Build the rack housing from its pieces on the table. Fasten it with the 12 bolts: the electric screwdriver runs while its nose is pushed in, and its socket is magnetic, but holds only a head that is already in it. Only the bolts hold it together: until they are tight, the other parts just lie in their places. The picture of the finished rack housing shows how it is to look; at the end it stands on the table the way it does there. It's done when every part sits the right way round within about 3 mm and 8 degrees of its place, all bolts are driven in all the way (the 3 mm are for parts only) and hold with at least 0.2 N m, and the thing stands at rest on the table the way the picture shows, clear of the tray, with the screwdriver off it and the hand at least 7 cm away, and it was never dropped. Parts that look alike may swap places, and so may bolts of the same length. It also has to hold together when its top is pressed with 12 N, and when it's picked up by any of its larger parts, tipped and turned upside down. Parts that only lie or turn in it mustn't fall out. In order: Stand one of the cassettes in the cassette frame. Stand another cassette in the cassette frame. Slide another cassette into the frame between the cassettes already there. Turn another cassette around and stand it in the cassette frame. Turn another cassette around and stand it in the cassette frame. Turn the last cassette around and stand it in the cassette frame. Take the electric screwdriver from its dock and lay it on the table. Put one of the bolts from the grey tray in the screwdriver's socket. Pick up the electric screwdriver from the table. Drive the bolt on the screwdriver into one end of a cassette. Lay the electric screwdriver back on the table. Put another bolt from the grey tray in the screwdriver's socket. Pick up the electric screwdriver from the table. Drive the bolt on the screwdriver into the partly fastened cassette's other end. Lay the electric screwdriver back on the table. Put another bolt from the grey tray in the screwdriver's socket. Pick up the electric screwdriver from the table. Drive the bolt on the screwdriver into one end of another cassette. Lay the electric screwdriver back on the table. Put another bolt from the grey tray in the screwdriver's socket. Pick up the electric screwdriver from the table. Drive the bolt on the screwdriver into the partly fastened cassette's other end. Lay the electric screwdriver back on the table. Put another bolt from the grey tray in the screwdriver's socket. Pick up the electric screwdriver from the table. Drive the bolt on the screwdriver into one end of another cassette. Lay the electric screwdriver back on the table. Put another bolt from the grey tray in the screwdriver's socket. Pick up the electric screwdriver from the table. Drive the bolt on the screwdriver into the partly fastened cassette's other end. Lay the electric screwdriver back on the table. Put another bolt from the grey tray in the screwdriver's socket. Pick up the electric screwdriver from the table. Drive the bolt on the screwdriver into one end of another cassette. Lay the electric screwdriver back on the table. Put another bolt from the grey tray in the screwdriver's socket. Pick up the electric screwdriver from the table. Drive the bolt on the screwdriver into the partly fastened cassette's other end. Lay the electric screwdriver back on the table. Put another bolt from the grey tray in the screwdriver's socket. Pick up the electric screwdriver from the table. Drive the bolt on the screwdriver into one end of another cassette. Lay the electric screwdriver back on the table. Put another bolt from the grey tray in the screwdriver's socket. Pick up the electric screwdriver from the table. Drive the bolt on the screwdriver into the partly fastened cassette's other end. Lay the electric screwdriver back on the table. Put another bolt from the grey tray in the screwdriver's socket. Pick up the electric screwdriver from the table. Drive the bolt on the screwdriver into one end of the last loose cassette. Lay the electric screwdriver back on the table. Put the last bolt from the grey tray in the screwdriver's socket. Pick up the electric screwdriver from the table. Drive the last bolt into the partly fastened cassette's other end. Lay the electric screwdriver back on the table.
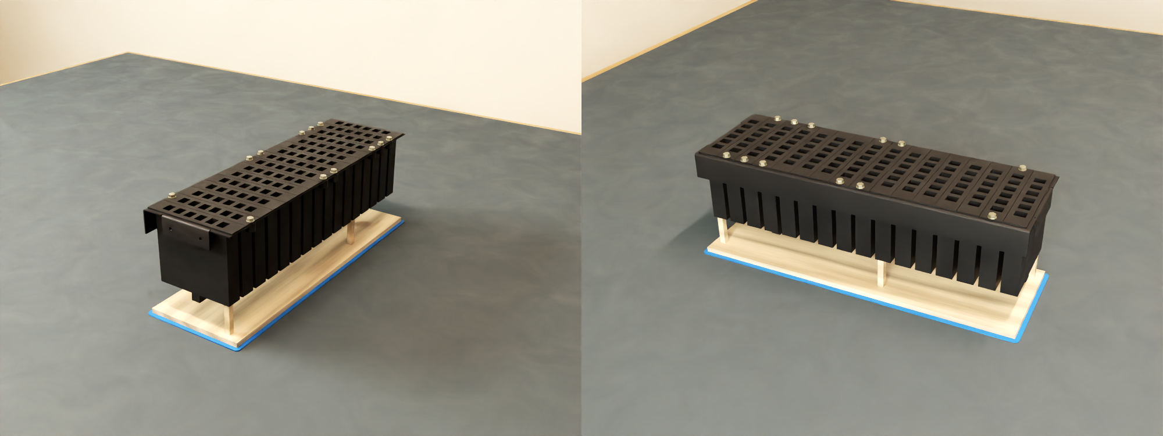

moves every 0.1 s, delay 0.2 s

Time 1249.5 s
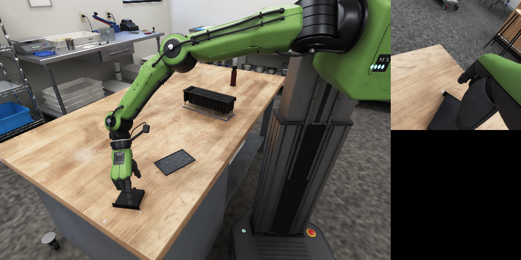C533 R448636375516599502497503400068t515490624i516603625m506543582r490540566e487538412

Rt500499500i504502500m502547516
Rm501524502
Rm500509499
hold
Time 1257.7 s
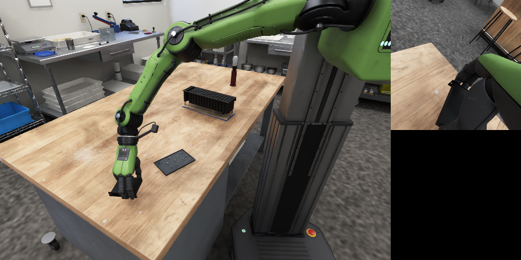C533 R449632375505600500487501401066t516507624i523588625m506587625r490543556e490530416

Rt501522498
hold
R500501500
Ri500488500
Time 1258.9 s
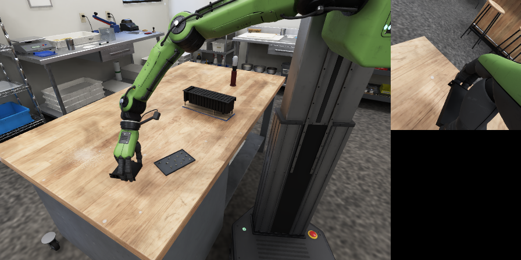C533 R446628394504600499475500403066t515507624i524588625m506587625r490543556e494526428

R500501519 B500500431
B500500435
R499499496 B500500444
R498498485501498501500 B500500456
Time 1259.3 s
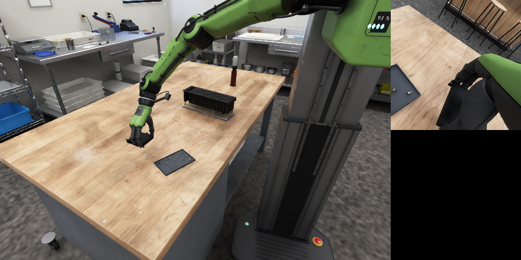C533 R448629440506600498450501413066t515507624i524588625m506587625r490543556e504530453

R496498475501496501500 B500500471
R494497466501495501500 B501500487
R492496463501494501500 B508500498
R494496468500495501500 B521500502
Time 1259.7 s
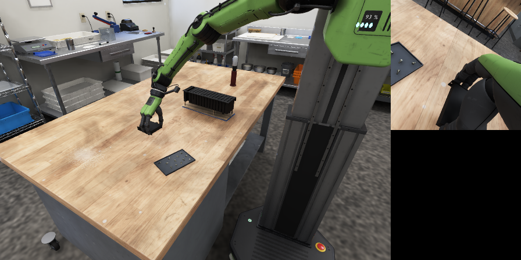C533 R453628457504600497441501419066t515507624i524588625m506587625r490543556e510528466

R496498477500497500500 B537500501
R497499487 B549500500
R498499493501499500500t502522498 B554500500
B553500500
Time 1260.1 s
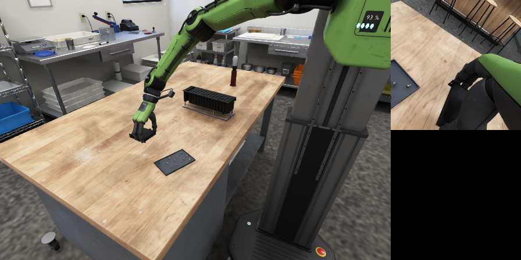C533 R447627438503600498446500416066t515507624i524588625m506587625r490543556e503524457

B547500500
Rt501522498 B536500500
R501500502 B520500500
R501500504 B506500495
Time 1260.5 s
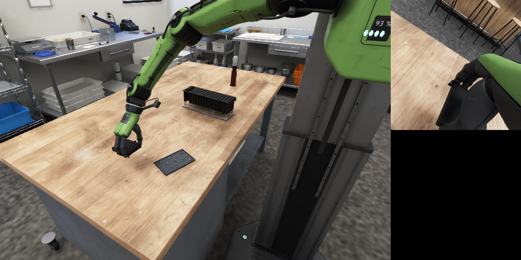C533 R437627415503600499447501415066t516507624i524588625m506587625r490543556e492524437

R503500511499501500500 B500500483
R504502522499503499500 B499500471
R504503524499504499500 B499500470
R501501510500502500500 B500500482
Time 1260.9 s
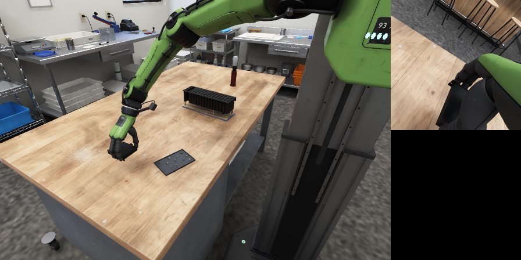C533 R435627415503600499444501417066t516507624i524588625m506587625r490543556e491524435

R498498490501499501500
R495497478501497501500
R496497480501497501500
R498498489
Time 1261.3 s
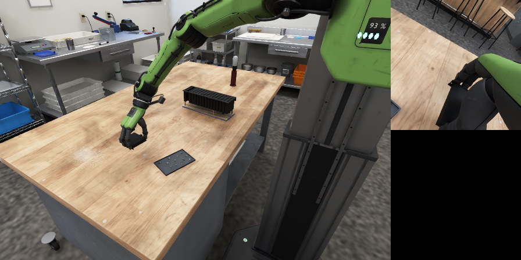C533 R439628429504600497438500422066t516507624i524588625m506587625r490543556e497526441

hold
hold
hold
hold
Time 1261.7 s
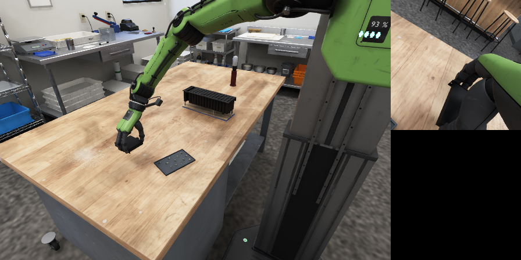C533 R438627423503600498440501420066t516507624i524588625m506587625r490543556e495524440

R500500500
hold
R500499500
hold
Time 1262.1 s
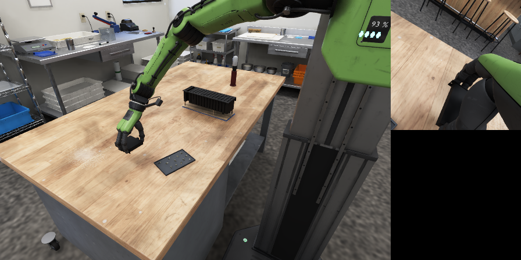C533 R438627423503600498440500420066t516507624i524588625m506587625r490543556e495524440

hold
hold
hold
hold
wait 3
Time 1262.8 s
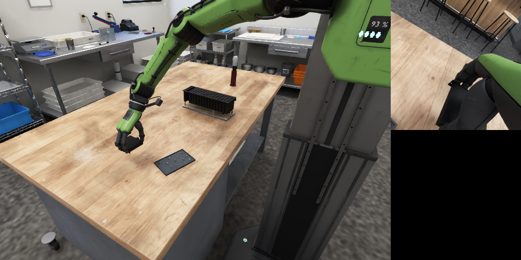C533 R438627423503600498440500420066t516507624i524588625m506587625r490543556e495524440

R495498499500503500500
R487496497500508500500
R479496494500514500500t500522498
R474498491500518502500
R474501490500521504500
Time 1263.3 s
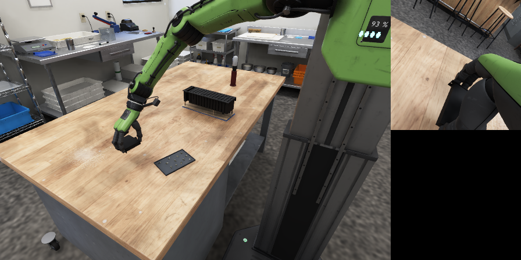C533 R434626423503600498434501425066t516507624i524588625m506587625r490543556e494524440

R476504492500521505500t501522498
R479505493500521506500
R481506492499521506500
R484507491499522506500
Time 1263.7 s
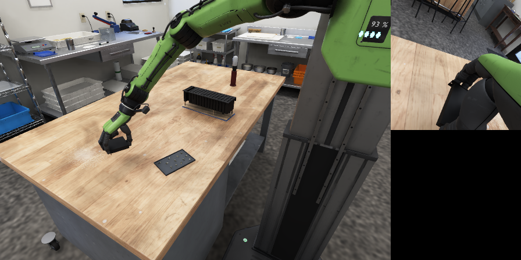C533 R423627419497600498414496449066t515507624i524588625m506587625r490543556e493525438

R487508492499522505500
R490508493499521505500
R491507493498521505500
R492507492498521504500t502522498
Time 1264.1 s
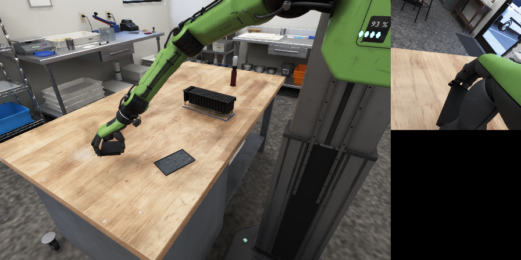C533 R416630416489599498403489479066t515507624i524588625m506587625r490543556e494532436

R495507492498521504500
R498506490498521503500
R500505488498521502500
R502505487498522502500
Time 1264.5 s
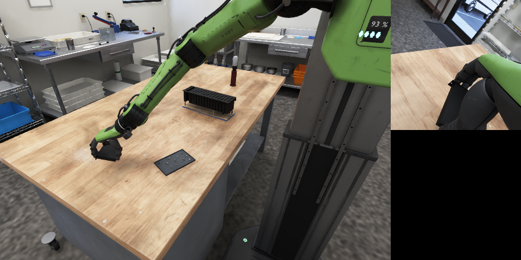C533 R413633413483599500402483511066t516507624i524588625m506587625r490543556e497540432

R503504487498522502500
R505503484498522501500t501522498
R508504481498521500500m500490498
R511504479498521499500
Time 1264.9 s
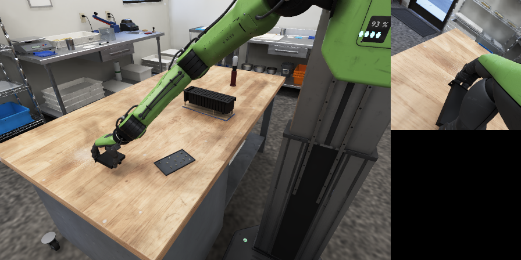C533 R414635408481598502412482543066t516507624i524588625m506587625r490543556e498547425

R514503478498522499500
R516502475498522498500
R519503472498521497500
R522504470497521496500
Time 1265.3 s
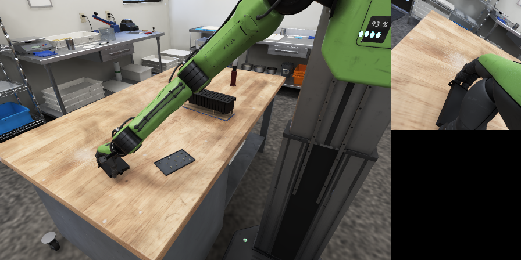C533 R419637398483598504430485570066t516507624i524588625m506587625r490543556e499555416

R524504467497521496500
R523505467497519496500
R522507470497516496500
R517508476497512497500
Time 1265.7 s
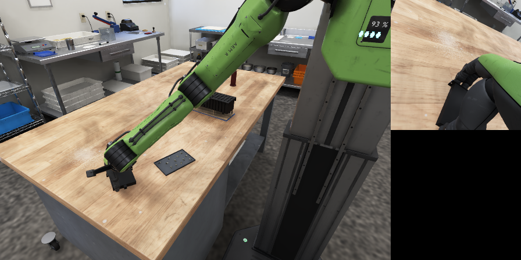C533 R429639385490599504455492589066t516507624i524588625m506587625r490543556e500562403

R511507483498509498500
R506504491499505498500
R503502496
hold
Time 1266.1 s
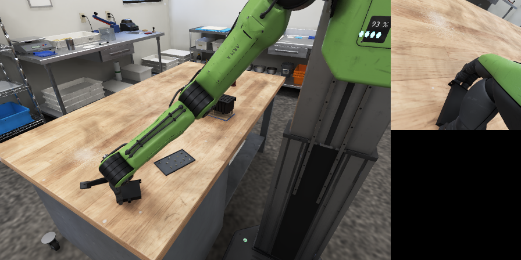C533 R435642376494600502470497595066t516507624i524588625m506587625r490543556e501565393

hold
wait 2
R500500500
R500503500499498500500
R500506499499497499500
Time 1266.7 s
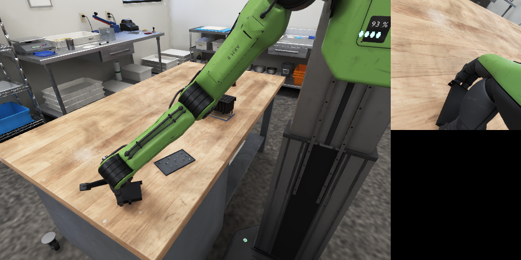C533 R436642375495600502471497596066t516507624i524588625m506587625r490543556e501565391

R501508499499497499500
R500508499498499500500
R501508500499502500500
R501506500499504500500
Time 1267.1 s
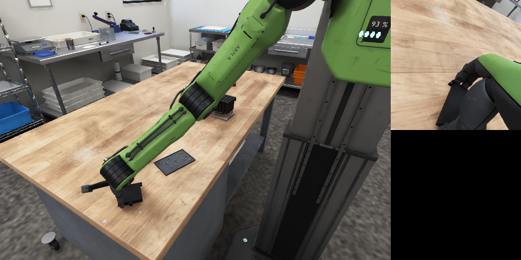C533 R436645375496600500467499594066t516507624i524588625m506587625r490543556e501566391

R500505500500503500500
R500503500500502499500
hold
hold
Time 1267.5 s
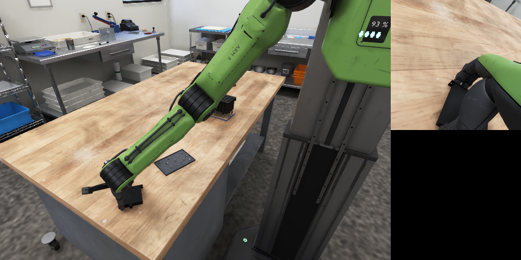C533 R435648375496600499471500596066t516507624i524588625m506587625r490543556e501566388

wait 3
Rt501518499i499490500m499492499
Rt500507500i500496500m500497500
Rt500499500i500501500m500501500
R500499500t500498500i500502500m500502500
R500498500500500501500t500497500i500503500m500503500
R500497500t500497500i500504500m500504500
R500496499t500489500i500510500m500511500r500499504
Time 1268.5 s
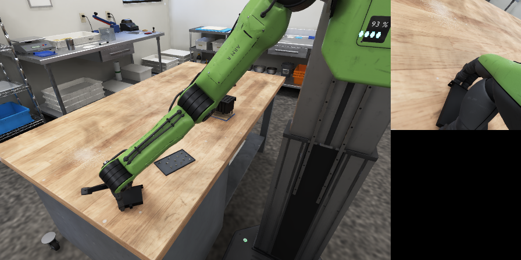C533 R436648375496600499472500596070t515504624i524590625m507588625r490543556e500566388

R500491499501499500500t500486499i500512500m500514500r500499505
R501486500502499501500t500490499r500499505
R501480500503499501500r500499505
R501476500503498501500r500499505
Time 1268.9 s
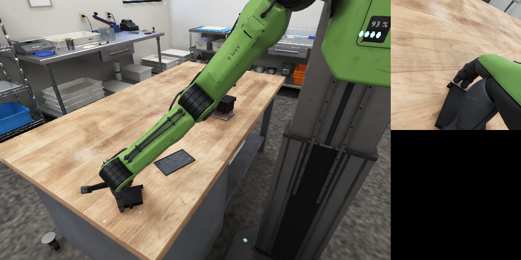C533 R436645375495600500471499596092t515493624i524601625m507599625r490542560e501566389

R501482500502499501500
hold
R500499500500500500500
hold
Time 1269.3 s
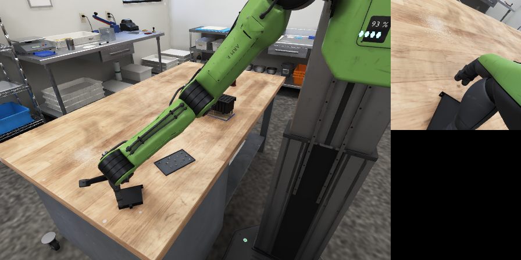C533 R436637375493600504469495595096t515490624i524604625m507604625r490540566e501565394

hold
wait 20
R500500501
R494500509500496502500
R487499520501491504500
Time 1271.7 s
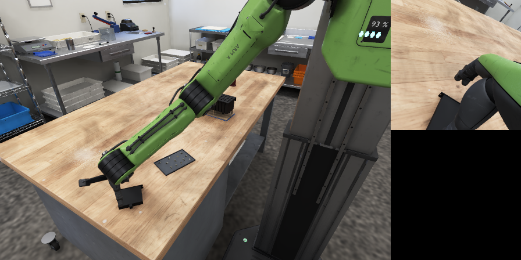C533 R436637375493600504469494595096t515490624i524604625m507604625r490540566e501565394

R480496532501485507500
R475493539502479509500
R476489537502474508500
R480487528502472506500
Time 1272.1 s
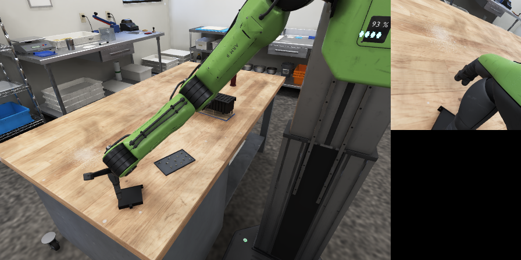C533 R431636383487599504458491590096t515490624i524604625m506604625r490540566e501563403

R487487519502471504500
R493487512502471502500
R501489505502471499500
R507491500502471497500
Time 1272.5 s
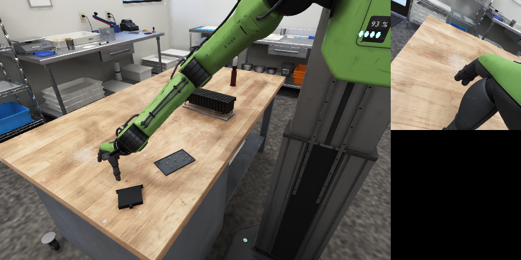C533 R422631396477597499427483566096t515490624i524604625m506604625r490540566e500551423

R513493496502471495500
R519495493501472494500
R527498491501472492500
R532500491501473490500
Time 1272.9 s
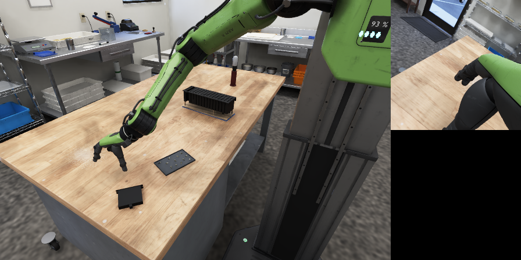C533 R424627396482598494405485527096t515490624i524604625m506604625r490540566e497537434

R534501493501476490500
R532502495500480490500
R525502497500486492500
R518501498500491494500
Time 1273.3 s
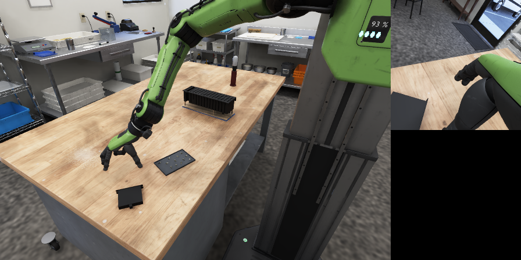C533 R438627392499600492401498488096t515490624i524604625m506604625r490540566e492524438

R510500500500495497500
hold
hold
R500500500
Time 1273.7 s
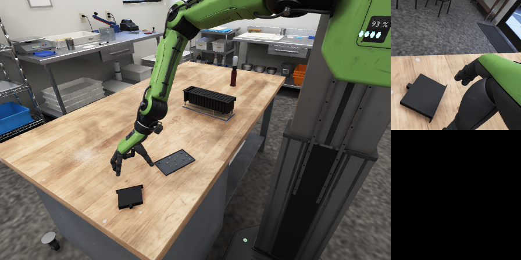C533 R446628391509599492404507473096t515490624i524604625m506604625r490540566e490519438

hold
hold
B504500497
R500500503500501500500 B516500491
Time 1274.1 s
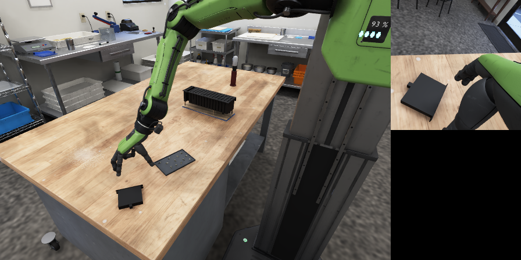C533 R446628391509599492404507472096t515490624i524604625m506604625r490540566e490519438

R500502507501502499500 B528500483
R499504508501503499500 B530499481
R498503504501502499500 B521500486
R501499500500500500500
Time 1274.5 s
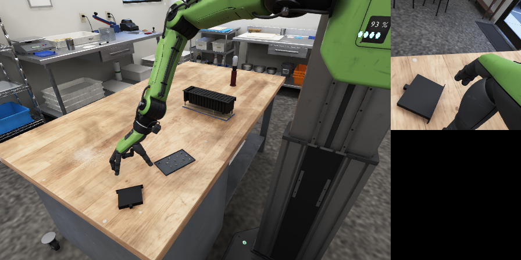C533 R444628391509599492403507476096t515490624i524604625m506604625r490540566e489519435

R502495495499498501500
R502496494499497501500
R500498493
hold
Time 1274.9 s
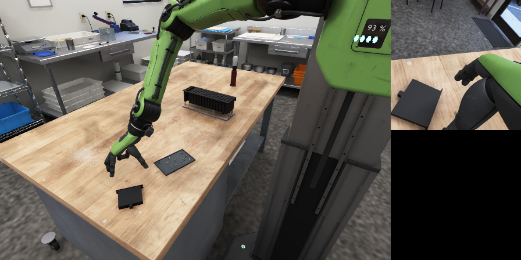C533 R441628390509599492403508479096t515490624i524604625m506604625r490540566e487519433

R499500497500500500500
hold
hold
R501500501
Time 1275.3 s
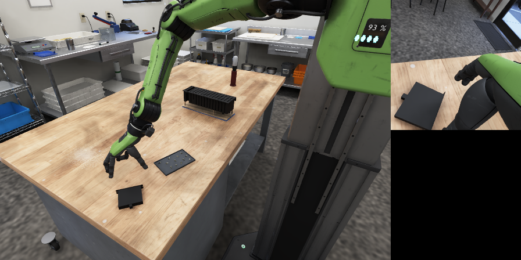C533 R441628388509599492403507477096t515490624i524604625m506604625r490540566e487519433

hold
hold
R500499499
hold
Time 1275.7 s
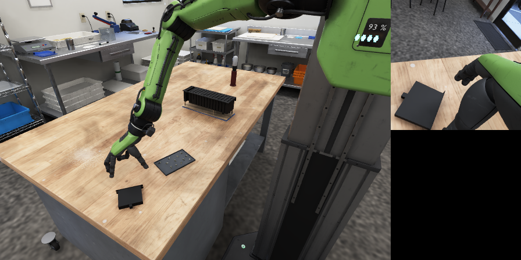C533 R441628388509599492403507477096t515490624i524604625m506604625r490540566e487519433

hold
hold
R500500500
hold
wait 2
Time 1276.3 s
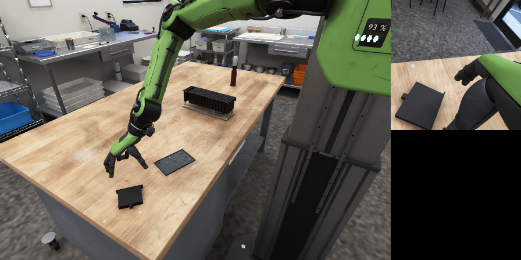C533 R441628388509599492403507477096t515490624i524604625m506604625r490540566e487519433

hold
R500503500e500503500
R500509500e500510500
R500516500e500516500
R500519499e499519500
R500516499e499516499
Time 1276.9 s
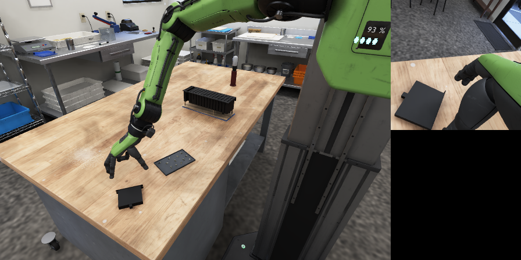C533 R441629388509599492403507477096t515490624i524604625m506604625r490540566e487521433

R500509499
R500502500
hold
hold
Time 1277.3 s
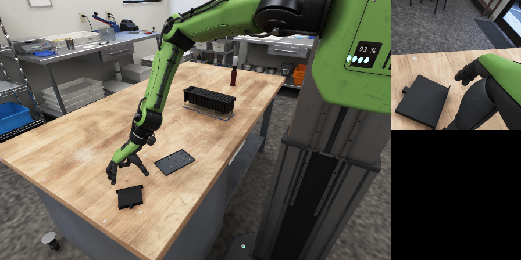C533 R441636388509599491403507477096t515490624i524604625m506604625r490540566e488528433

hold
hold
hold
R500500493500499501500
R499500485499497502500
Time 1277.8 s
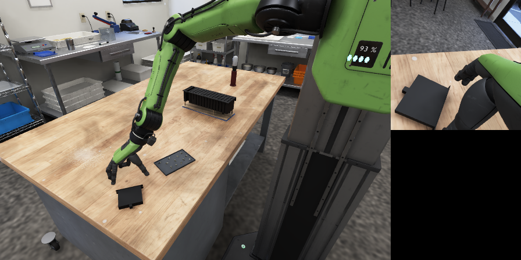C533 R441636388509599491403507477096t515490624i524604625m506604625r490540566e488527433

R499500485498497503500
R498500489498497502500e506510501
R500500494
hold
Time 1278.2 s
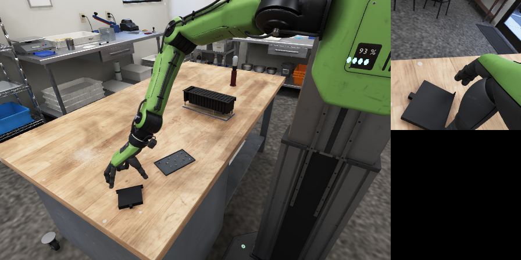C533 R441636383506599490403503474096t515490624i524604625m506604625r490540566e489531433

hold
hold
hold
Ri499500500m500499500
Ri497501500m499488501
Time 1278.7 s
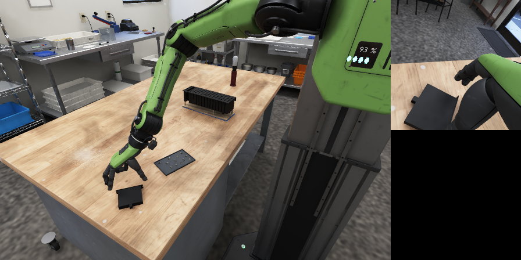C533 R441636382506599489404502473096t515490624i524604625m506604625r490540566e490532433

Rt500499499i495501499m498458487
Rt500498499i493501499m499444463
Ri494502499m501457455
Rm501482467
Ri499503499
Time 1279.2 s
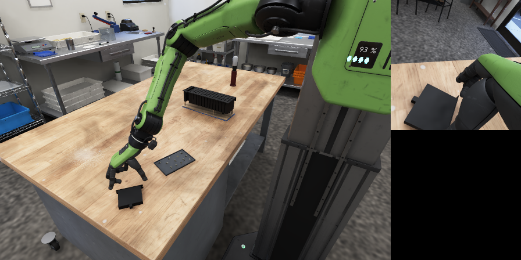C533 R441636382506599489404502473078t515489623i519602625m505561611r490540566e490532433

Rm500499494
Rm500500496
hold
hold
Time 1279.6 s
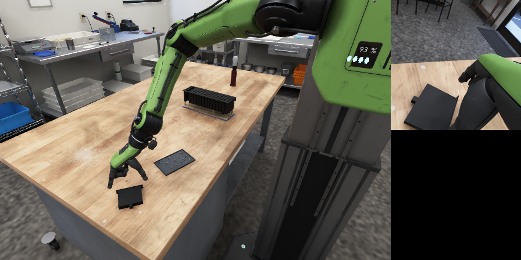C533 R441636382506599489404502473072t515488623i515605624m506543577r490540566e490532433

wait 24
R500499500
R500493500e500494500
R500485500e501486500
R500478500e501479500
